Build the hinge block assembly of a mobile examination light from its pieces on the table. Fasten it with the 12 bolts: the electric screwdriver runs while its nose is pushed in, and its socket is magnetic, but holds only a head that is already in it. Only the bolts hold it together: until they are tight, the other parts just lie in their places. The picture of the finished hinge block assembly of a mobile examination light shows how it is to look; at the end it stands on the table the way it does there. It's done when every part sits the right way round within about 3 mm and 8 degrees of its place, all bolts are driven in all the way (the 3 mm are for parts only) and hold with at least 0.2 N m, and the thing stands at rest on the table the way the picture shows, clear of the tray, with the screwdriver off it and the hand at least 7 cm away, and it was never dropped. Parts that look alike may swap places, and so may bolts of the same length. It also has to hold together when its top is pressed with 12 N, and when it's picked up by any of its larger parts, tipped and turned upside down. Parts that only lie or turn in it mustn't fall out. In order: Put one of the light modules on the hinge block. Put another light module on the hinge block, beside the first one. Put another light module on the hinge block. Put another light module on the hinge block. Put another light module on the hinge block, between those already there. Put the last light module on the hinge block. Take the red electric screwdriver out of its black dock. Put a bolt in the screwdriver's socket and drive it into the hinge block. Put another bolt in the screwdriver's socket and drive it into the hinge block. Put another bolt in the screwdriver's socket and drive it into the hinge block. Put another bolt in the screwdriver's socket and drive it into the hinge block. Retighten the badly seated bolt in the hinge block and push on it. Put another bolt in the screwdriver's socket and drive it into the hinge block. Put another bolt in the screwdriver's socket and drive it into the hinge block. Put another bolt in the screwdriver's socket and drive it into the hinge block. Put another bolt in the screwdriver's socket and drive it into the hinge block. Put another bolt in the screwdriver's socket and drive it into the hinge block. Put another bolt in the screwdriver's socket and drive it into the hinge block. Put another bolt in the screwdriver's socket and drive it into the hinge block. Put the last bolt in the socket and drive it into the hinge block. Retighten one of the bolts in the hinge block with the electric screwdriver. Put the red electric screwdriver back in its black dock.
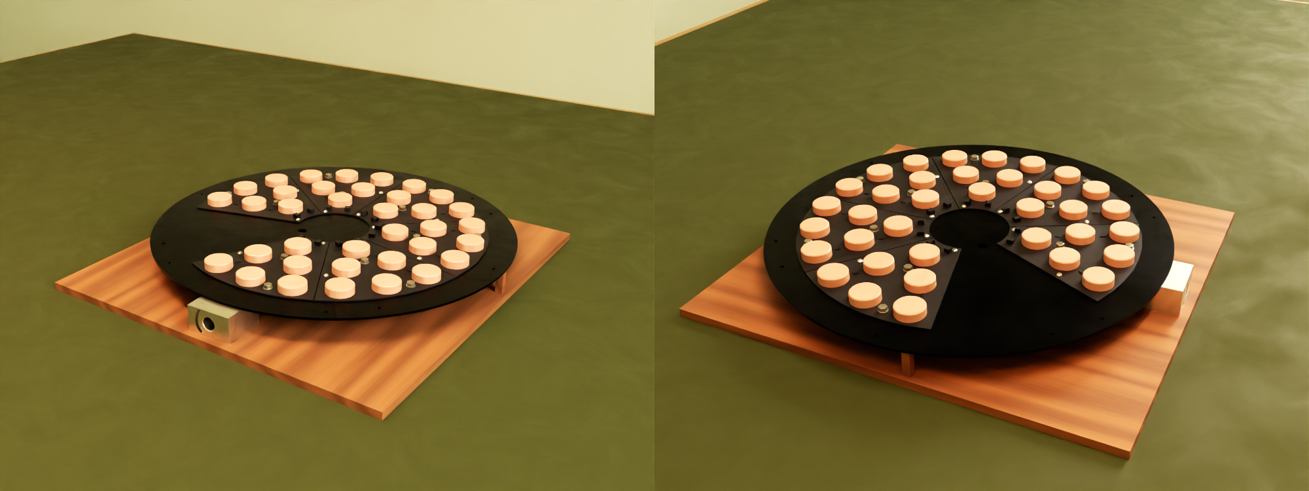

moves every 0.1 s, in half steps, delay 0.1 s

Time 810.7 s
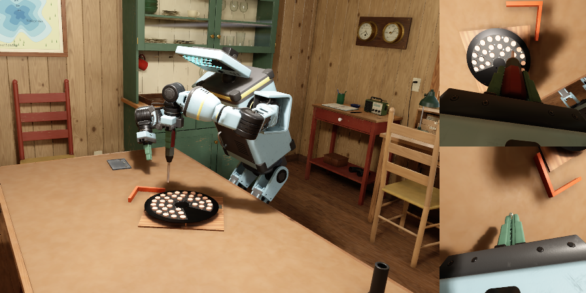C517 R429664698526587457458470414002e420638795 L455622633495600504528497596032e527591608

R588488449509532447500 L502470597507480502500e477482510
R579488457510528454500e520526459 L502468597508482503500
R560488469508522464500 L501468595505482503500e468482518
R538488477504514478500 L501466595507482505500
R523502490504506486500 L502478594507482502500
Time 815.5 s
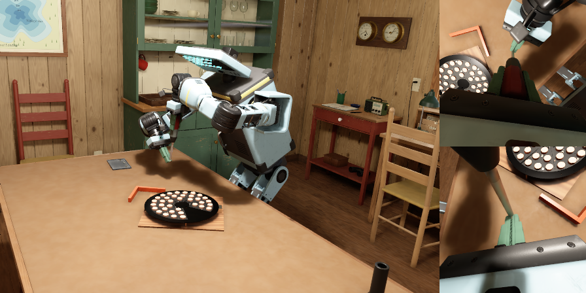C517 R449661687548575455432500427001e425645784 L455619681487599512563499577032e508590619

L501500502491566508500
L500500500492556507500
L500500500497532505500
L500500500500510503500
hold
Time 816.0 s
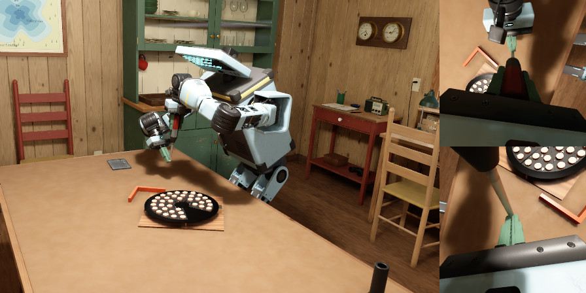C517 R449661687548575455432500427001e425645784 L455619681487598512588506546032e508591619

L498500501500500500500
hold
hold
hold
hold
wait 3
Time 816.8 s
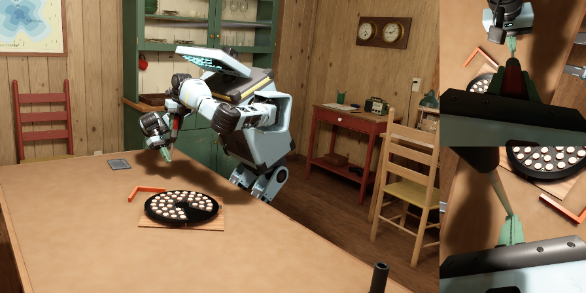C517 R449661687549575455432500427001e425645784 L455619681487599511589506546032e508591619

hold
hold
hold
hold
hold
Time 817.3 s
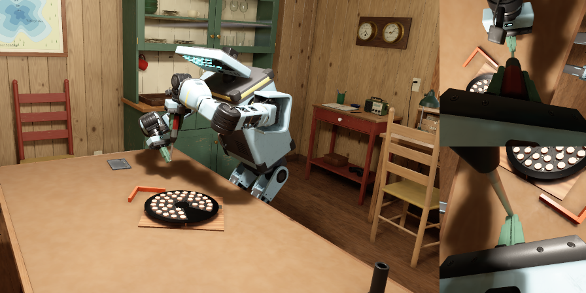C517 R449661687549575455432500427001e425645784 L455619681488599511589506546032e508591619

hold
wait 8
R500502500500500500514
R500502500500500500507
hold
hold
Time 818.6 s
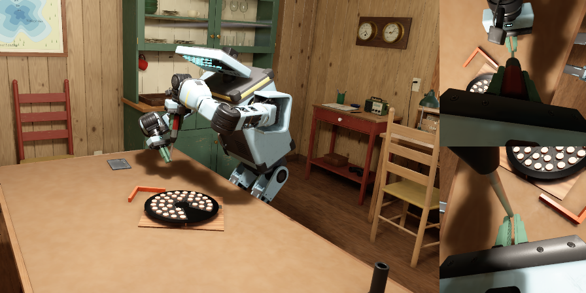C517 R449661687548575455432500427007e425645784 L455619681487599512588506546032e508591619

hold
L502494499
L502488499
L503482497
L504478499
R494500508506504498500 L503478497
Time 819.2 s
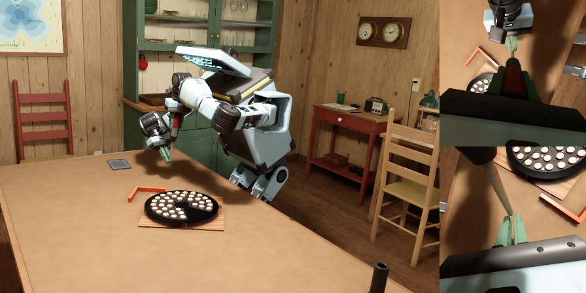C517 R449661687549575455432500427007e425645784 L455617681487599511588506546032e508589619

R483502517512512495500 L500484497
R469506532523522493500 L499494490500498500500
R457510545532530491500 L500500479500496500500
R444512557540540489500 L497504457500492497500
R436514567548548488500 L493508437499488496500e530502479
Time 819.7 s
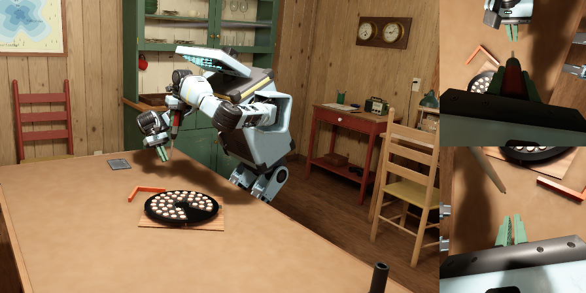C517 R441663695545580461420518443007e422641791 L455615677487599511587506548032e511589617

R430514569547552490500 L493512422498484494500
R429514570546554492500 L491514410498480494500e540494476
R429514570546556495500 L490514403498480494500e544486477
R430512569544556496500e490474528 L490514400498480494500
R430510569544556499500 L490514400499480496500e529500485
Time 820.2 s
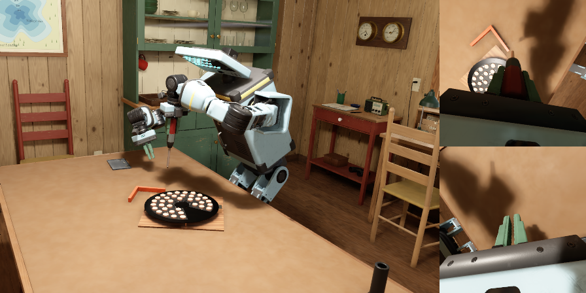C517 R422666714537590478408539503007e419634800 L452618653491599508578502562032e521588611

R433518572544558499500 L491520402498480494500
R427508569541558504500e488466526 L488508401496480495500
R431512570541558507500e487460525 L491516402498480494500
R433512569539560508500 L490516403496480495500
R434516568538558510500e489464520 L491514402496480495500
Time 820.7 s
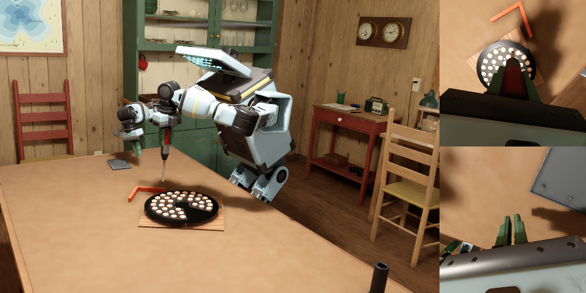C517 R403670734528596496427524564007e416627807 L450624626495600505565499576032e525589609

R442524558530550511500 L491514404496480495500
R453528546523540512500 L492516406496480495500
R471538531517526507500 L491520417495482497500
R483540517508514503500 L492528433496486498500
R494532508504506502500 L493532453499490498500
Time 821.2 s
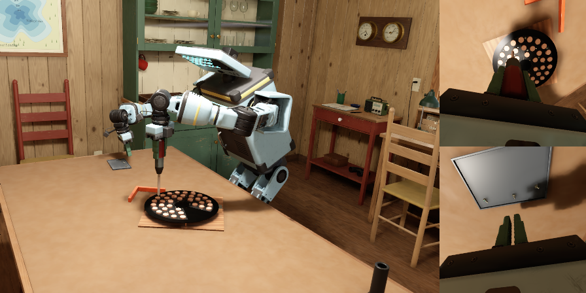C517 R391678747522597509456501590007e415625809 L447629601499600501550499587032e522590611

R498520504 L496530474499494498500
R500510500 L496522490
L499514498
L498508501
hold
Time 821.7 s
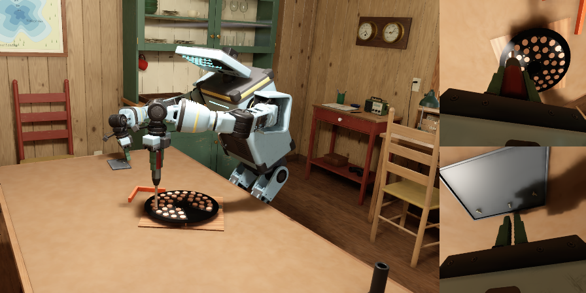C517 R390682747522597510458500591007e416626809 L446636596500600500547500588032e521593611

hold
L501496502
hold
hold
hold
hold
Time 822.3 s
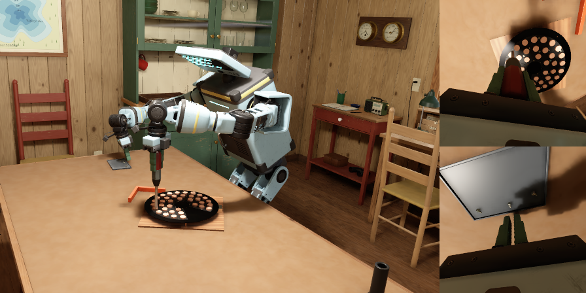C517 R390682747522597510458500591007e416626809 L446636596500600500547500588032e521593611

L500500500
L498502501
L500506503
L500506503
L498506501
L498506501
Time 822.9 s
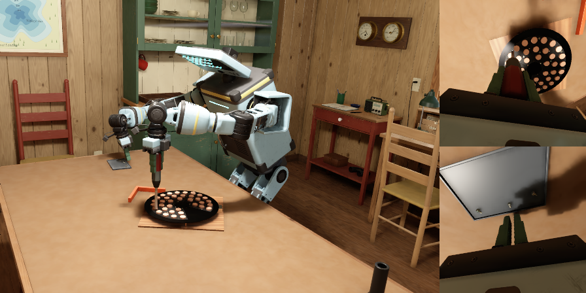C517 R390682747522597510458500591007e416626809 L446638596500600501547500588032e521594611

L500508500
L501506502
L501506502
L500498500
hold
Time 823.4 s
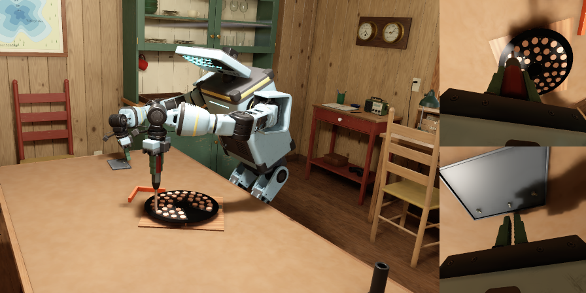C517 R390682747522597510458500591007e416626809 L446640596500600500547500588032e521594611

L500498500
hold
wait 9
R500500500502500499500
R500500500503500495500 L500502500
R500502500505498490500 L500506500
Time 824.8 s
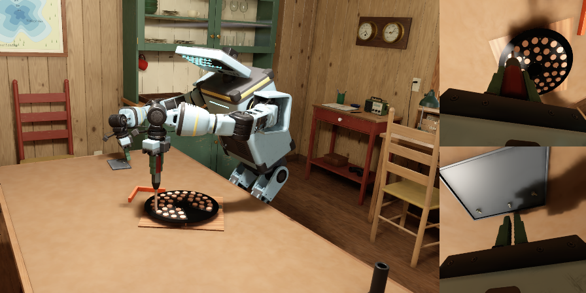C517 R390682747523597511458500591007e415626808 L446640596500600500547500588032e521594611

R497504500507498486500 L500510500
R496504498507498483500 L500512500
R497504497508496482500e491488465 L500512500
R497504500507498486500
R494504500505500490500e493486477
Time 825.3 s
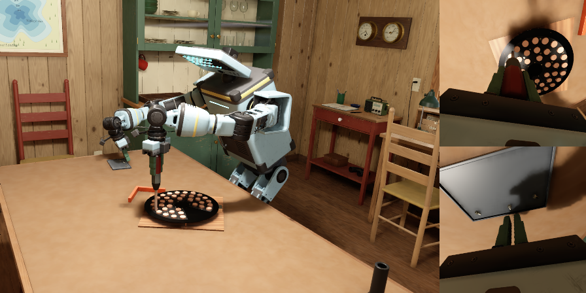C517 R389683747536592518455500589007e414624800 L446641596500600500547500588032e521595611

R496506498503498495500
R493506495 L500510500
R495508497e498494491
R495506497
R495504497
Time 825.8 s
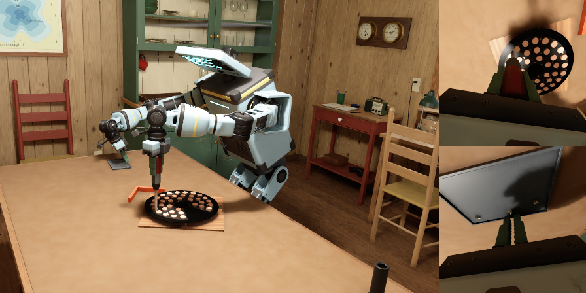C517 R388684747539590519455500589007e413622796 L446641596500600500547500588032e521595611

R497506497 L500510500
hold
R499502498
hold
L500510500
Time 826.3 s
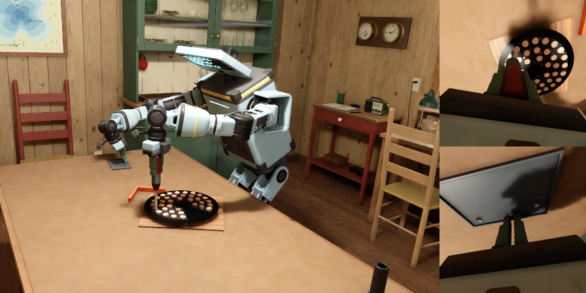C517 R388685747539590519455500589007e413622795 L446641596500600500547500588032e521595611

R499502498500500500503
R499502498500500500503
R498502501500500500496
hold
hold
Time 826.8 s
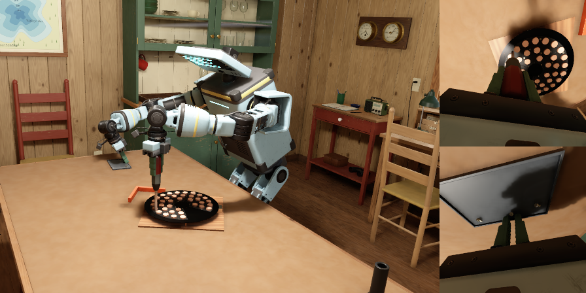C517 R388685746539590519455500589010e413622795 L446641596500600500547500588032e521595611

hold
hold
hold
R500502497
hold
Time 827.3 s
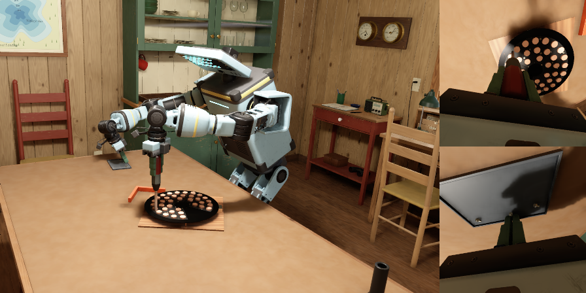C517 R387685747539590520455500589003e413622795 L446641596500600500547500588032e521595611

L500510500
hold
R499502498500500500495
hold
hold
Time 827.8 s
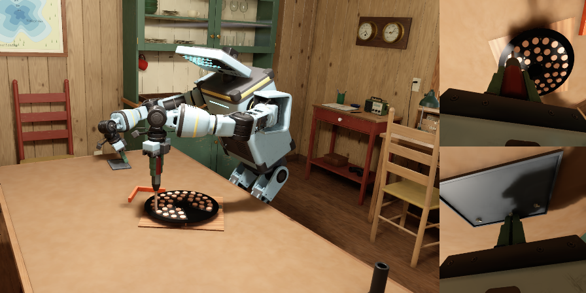C517 R387685747539590520455500589002e413622795 L446641596500600500546500589032e521595611

hold
hold
hold
L499510498
hold
R500500500
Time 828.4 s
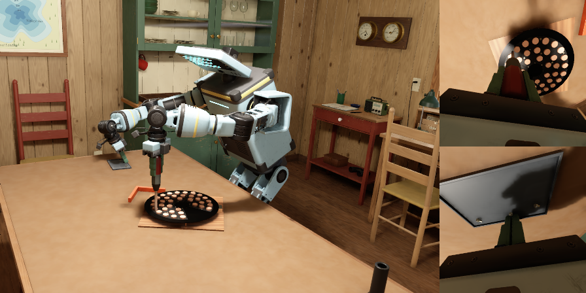C517 R387685746539590520455500589002e413622795 L446641596500600500547500588032e521595611

R500490500
R500478500 L500508500
R499474498
R499476498e494484505
R500486500
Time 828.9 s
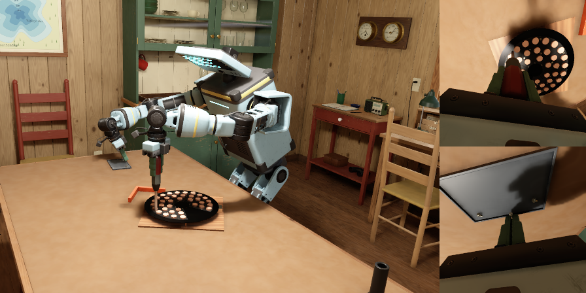C517 R387680746539590519455500589002e412620796 L446641596500600500547500588032e521595611

hold
hold
hold
hold
R499500498
hold
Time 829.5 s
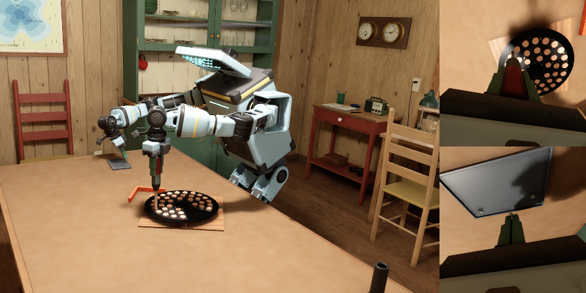C517 R387679747539590519455500589002e412619797 L446641596500600500547500588032e521595611

hold
hold
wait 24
L500506500
L500504500
L500500500
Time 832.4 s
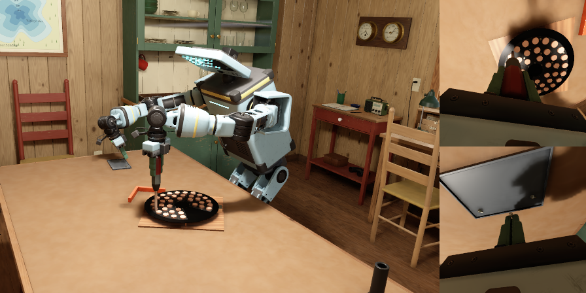C517 R387679747539590519455500589002e412619797 L446641596500600500547500588032e521595611

L500498500
L500496500
L500496500
L500492500
L500490500
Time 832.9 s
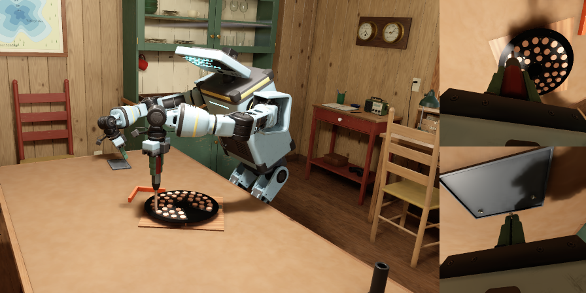C517 R387679746539590520455500589002e412619797 L446641596500600500547500588032e521595611

hold
L500490500
hold
hold
hold
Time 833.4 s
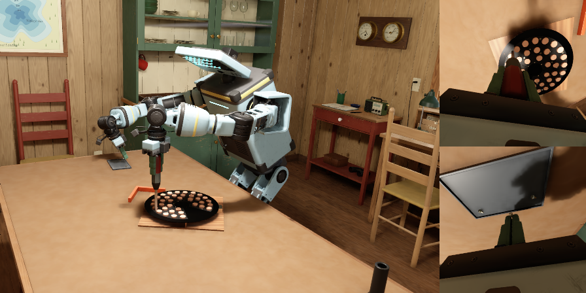C517 R387679746539590520455500589002e412619797 L446640596500600501547499588032e521595611

hold
hold
hold
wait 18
L501496502
hold
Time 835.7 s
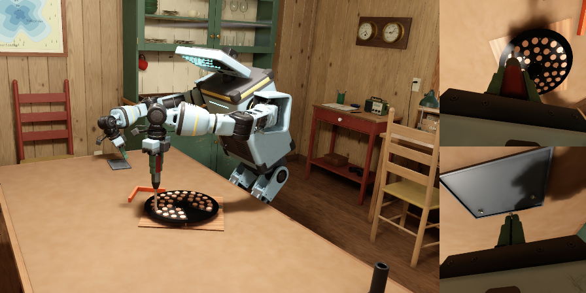C517 R387679746539590520455500589002e412619797 L446639596500600500547500588032e521594611

hold
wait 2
L500498500500490500500
L500498500500468500500
L500498500500444500500
L500498500500426500500
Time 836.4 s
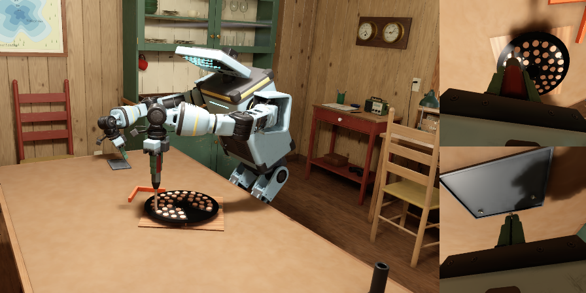C517 R387679746539590520455500589002e412619797 L446639596500600500525500597032e521595611

L500498500500420500500
L501498502500428500500
L501498502500448500500
L500498500500474500500
hold
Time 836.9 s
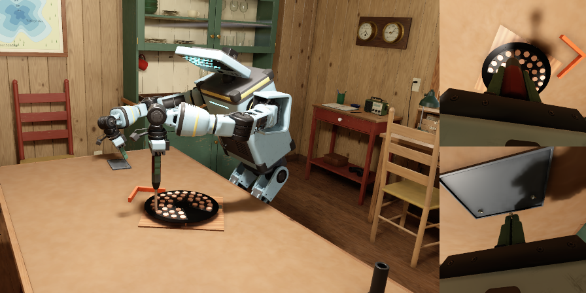C517 R387679746539590520455500589002e412619797 L446639596500600500470500596032e521595611

hold
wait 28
R500498500
R502488499 L501494502
R505478496497498500500e497480505 L501490502
R514470488489490496500 L500486500
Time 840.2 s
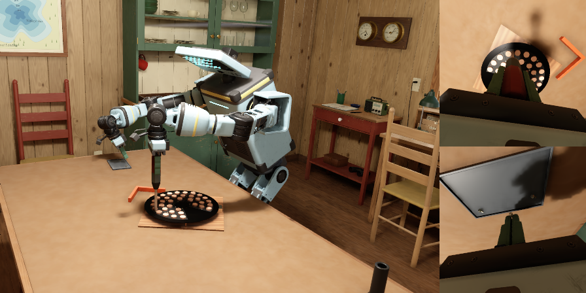C517 R387678746539590519455500589002e411617797 L446639596500600500470500596032e521595611

R527466476481482493500 L500482500
R542470460472470490500e498492513 L501480502
R555476447464460489500 L501474504
R564484439457456490500 L502472517
R567488436451454490500 L503468534501502502500
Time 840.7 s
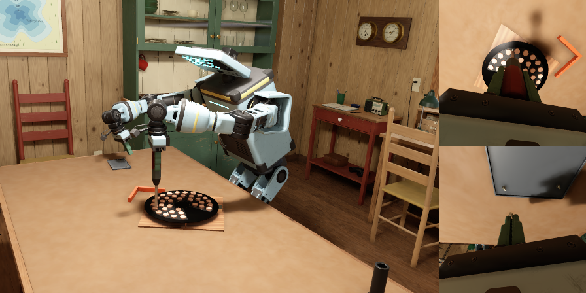C517 R398670736542591508434525571002e411617800 L446634596500600500470500596032e520592611

R570490437448452492500 L509468556503506503500
R570490434448452495500 L511468573503508503500
R570488434448452498500 L511468589504508505500
R568488435448452501500 L510468597504508505500
R568488435447454504500 L510470600504508505500
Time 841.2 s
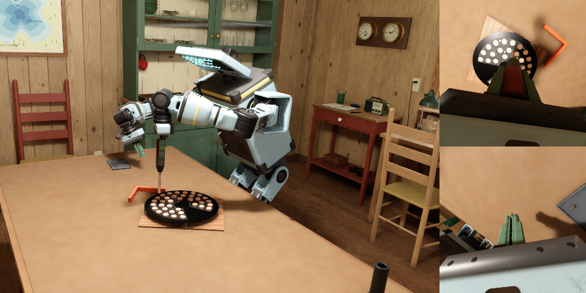C517 R417667718547587485414549515002e413623800 L449626615497600502476497597032e525591609

R568488435446454505500 L510470600504508505500e498488501
R568488435446456508500 L510470600504510505500
R568488435445458510500 L510472600505510503500
R567488436445458513500 L510472600505508503500
R565488438447460515500 L510472600504508505500
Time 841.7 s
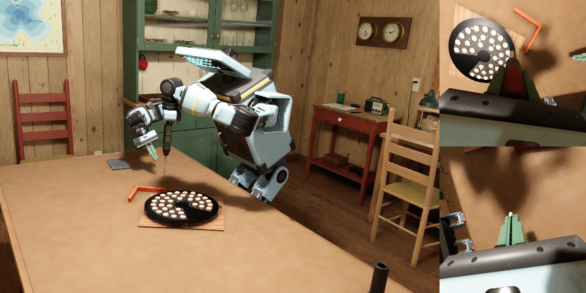C517 R436664699552578464417534455002e416632795 L452619642493600506485493599032e522589611

R559488446452466515500 L510470600504510507500
R550490457461474513500 L512470599505510506500
R533494468471482509500 L513474597504508505500
R518496481481490506500 L511480589503508503500
R509498492 L506492574503506503500
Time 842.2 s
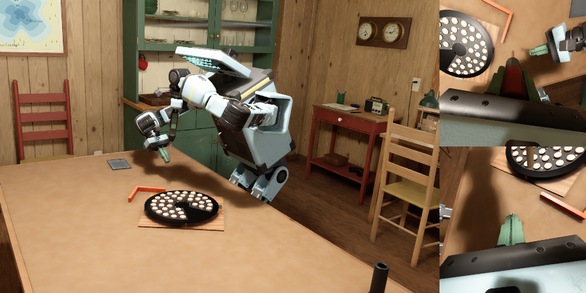C517 R448661687554568450431502428002e419638790 L455612669489599510493490599032e513585616

R504500499498498501500 L502504554503504503500
L501518531e490502506
Re498492501 L499524517501502502500
L498518507
L498510504
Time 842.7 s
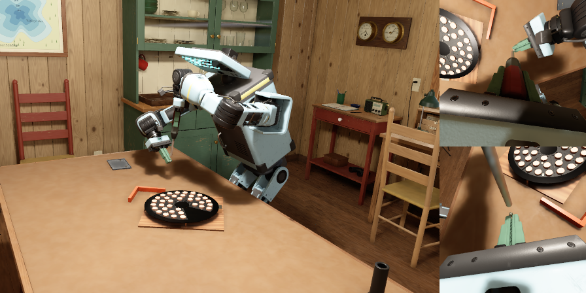C517 R449661686554568450432500427002e419637790 L456615680487599511497488599032e510585618

L500508500
R500498500
hold
hold
hold
